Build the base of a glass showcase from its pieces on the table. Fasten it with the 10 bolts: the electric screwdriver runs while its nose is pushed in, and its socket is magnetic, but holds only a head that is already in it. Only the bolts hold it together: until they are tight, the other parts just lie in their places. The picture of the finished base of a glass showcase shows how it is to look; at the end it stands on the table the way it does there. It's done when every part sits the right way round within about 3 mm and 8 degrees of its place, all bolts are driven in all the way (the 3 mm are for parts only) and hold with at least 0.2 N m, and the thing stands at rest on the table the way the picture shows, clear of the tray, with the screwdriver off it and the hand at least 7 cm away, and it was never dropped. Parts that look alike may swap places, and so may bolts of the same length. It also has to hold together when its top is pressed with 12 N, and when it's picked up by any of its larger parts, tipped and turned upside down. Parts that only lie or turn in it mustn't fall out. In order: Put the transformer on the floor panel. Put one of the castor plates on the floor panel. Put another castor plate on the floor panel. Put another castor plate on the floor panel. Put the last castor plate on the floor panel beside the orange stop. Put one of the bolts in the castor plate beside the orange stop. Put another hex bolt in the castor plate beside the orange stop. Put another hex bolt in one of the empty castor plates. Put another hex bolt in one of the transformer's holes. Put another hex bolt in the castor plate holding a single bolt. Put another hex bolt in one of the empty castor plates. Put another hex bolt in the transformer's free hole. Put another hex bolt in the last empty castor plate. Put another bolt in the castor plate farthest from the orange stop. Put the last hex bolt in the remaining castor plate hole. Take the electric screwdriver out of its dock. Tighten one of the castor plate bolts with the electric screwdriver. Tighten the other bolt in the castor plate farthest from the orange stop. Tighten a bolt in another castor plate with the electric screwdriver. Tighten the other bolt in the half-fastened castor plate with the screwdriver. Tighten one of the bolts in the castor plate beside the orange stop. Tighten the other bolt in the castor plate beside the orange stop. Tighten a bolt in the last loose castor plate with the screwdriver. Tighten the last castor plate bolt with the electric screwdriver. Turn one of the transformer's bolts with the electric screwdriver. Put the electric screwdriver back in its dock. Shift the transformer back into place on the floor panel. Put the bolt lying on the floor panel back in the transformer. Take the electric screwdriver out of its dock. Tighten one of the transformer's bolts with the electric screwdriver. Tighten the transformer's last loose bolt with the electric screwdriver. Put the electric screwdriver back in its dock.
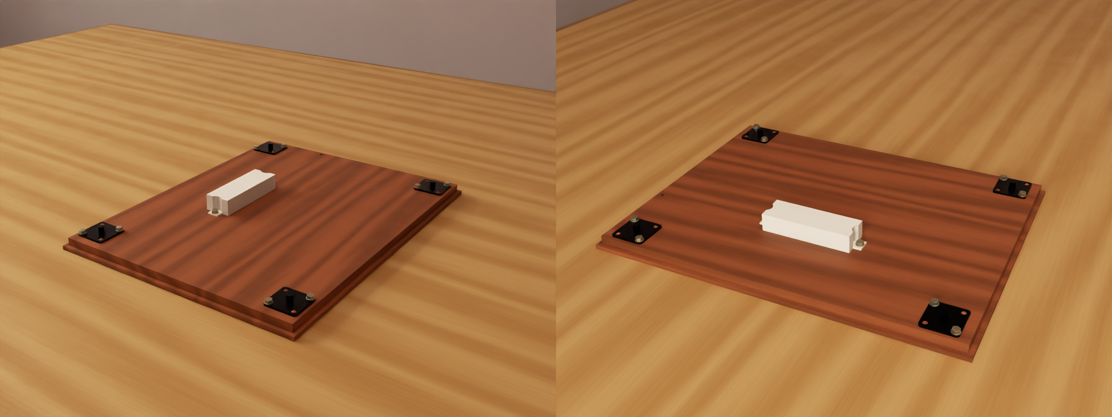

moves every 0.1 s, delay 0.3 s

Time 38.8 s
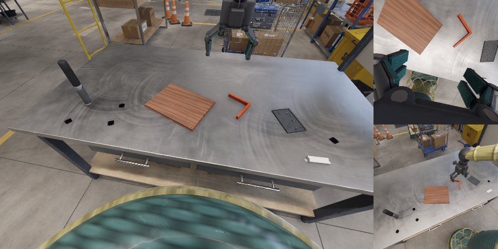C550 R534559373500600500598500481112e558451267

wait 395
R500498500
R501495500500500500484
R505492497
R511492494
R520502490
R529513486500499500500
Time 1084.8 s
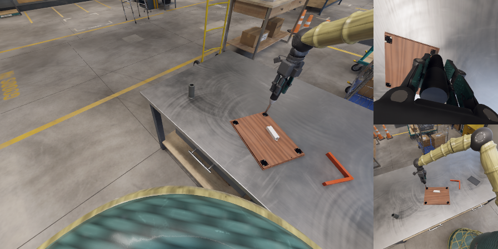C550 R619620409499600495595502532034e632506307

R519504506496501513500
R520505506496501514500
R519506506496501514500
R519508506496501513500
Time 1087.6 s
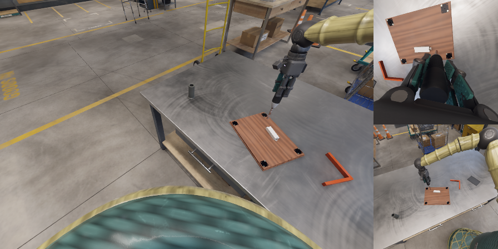C550 R610611393503599487506512599034e645510296

R497506485503486502500
R499503492501493501500
R500500497500497500500
R500498499
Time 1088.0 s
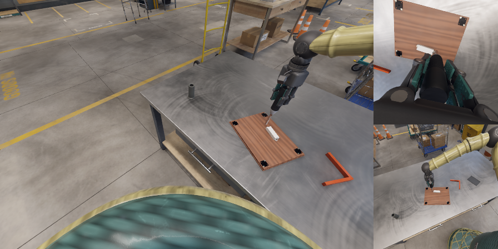C550 R607614382504600498471503596034e653510284

hold
hold
hold
hold
hold
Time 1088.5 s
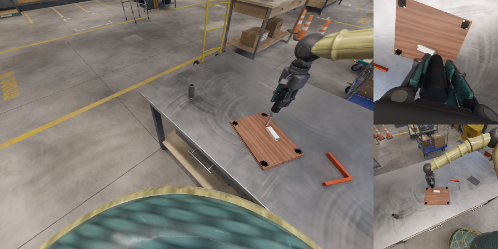C550 R607615380504600499467502594034e656511282

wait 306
R501497499
R505495499500500501500
R512495499499500503500
R518497500499500505500
R522499501498500506500
R523499501498500507500e515518490
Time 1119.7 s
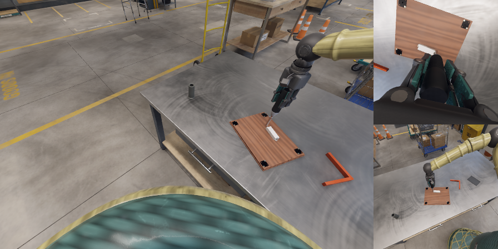C550 R608614380503600499467502594034e656511281

R522499501498500506500
R521500500498500505500
R515500500499500504500
R508501500499500502500
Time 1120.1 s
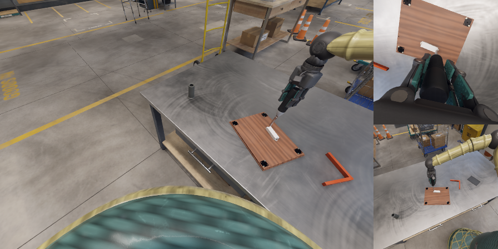C550 R617614381494600496467502594034e662517277

R502502500
R499504500500500500500
R499505500
R500506500
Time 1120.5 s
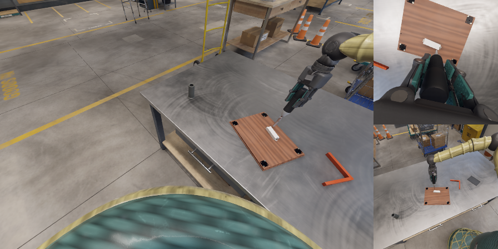C550 R624615381488599494467502594034e665522275

R500506500
R499505500
R499502500
R499500500
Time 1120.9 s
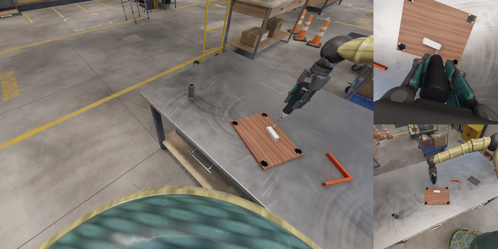C550 R624618381488599494467502594034e665522275

hold
hold
hold
hold
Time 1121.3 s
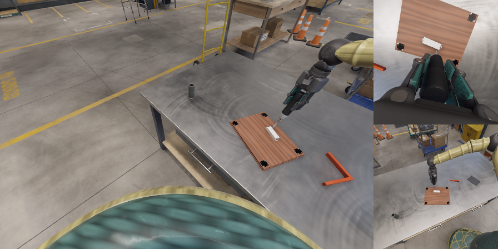C550 R624620381488599494467501594034e665523276

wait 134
R499498499
R498498499
R498498499
R498499499
R498499499
R498498499
hold
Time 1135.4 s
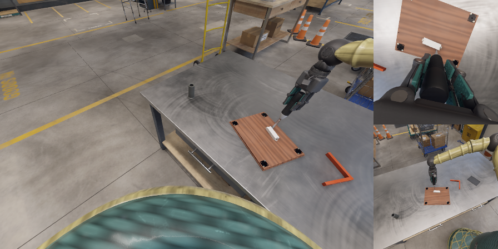C550 R624620381488599494467502594034e665523276

R498497500
R497498500
R497498499
hold
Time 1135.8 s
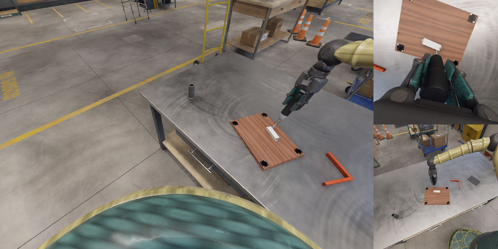C550 R623620381488599494467502594034e665523276

R498498499
R497498499
hold
R498498499
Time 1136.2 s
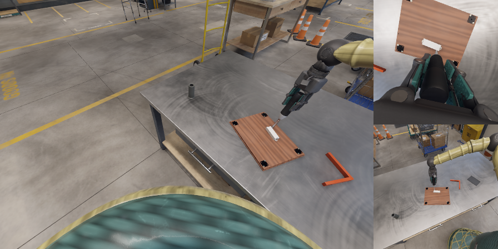C550 R623620380488599494467502594034e665523276

R497498499
Re502504500
hold
R499499499
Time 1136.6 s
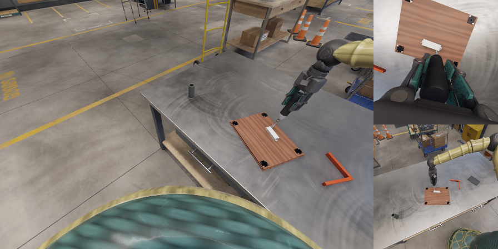C550 R622620380488599494467502594034e665522276

hold
hold
hold
hold
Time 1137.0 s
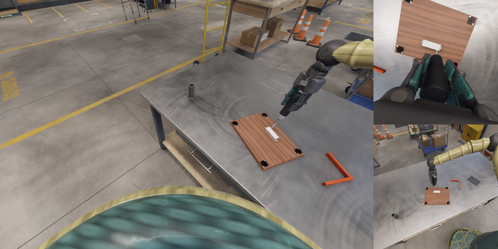C550 R621620380488599494467502594034e665524276

hold
hold
hold
hold
